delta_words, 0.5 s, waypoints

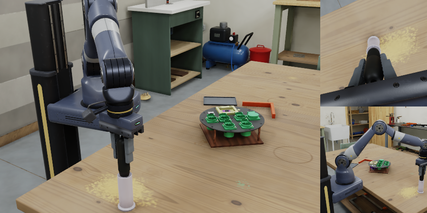R -106 493 883, 1 100 1, -79 0 61, 31. Base. Camera 652, -1 38 93, 100 2 0

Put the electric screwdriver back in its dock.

R right 0 cw 1 open 19 B500500500
